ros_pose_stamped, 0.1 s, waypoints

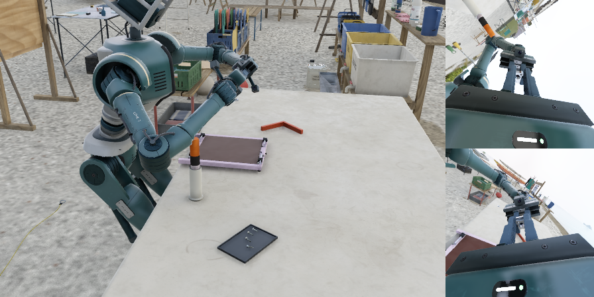R 384 -10 329, 1 100 0, 71 -1 71, 17. L 403 10 314, -1 -100 0, 71 -1 71, 16. Base. Camera 589 -1530 738, -14 90 -41, 99 16 1
right_pose: {position: {x: 0.3838, y: -0.0098, z: 0.3295}, orientation: {x: -0.274, y: -0.650, z: -0.656, w: 0.268}}
right_gripper: {position: 0.0166}
left_pose: {position: {x: 0.4026, y: 0.0100, z: 0.3144}, orientation: {x: 0.656, y: 0.268, z: -0.271, w: 0.651}}
left_gripper: {position: 0.0163}
base: {forward: 0.0000, left: 0.0000, turn_left: 0.000}

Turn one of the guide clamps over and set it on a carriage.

right_pose: {position: {x: 0.3840, y: -0.0101, z: 0.3293}, orientation: {x: -0.270, y: -0.652, z: -0.654, w: 0.272}}
right_gripper: {position: 0.0000}
left_pose: {position: {x: 0.4023, y: 0.0108, z: 0.3147}, orientation: {x: 0.657, y: 0.268, z: -0.266, w: 0.652}}
left_gripper: {position: 0.0423}
base: {forward: -0.0001, left: 0.0003, turn_left: 0.001}
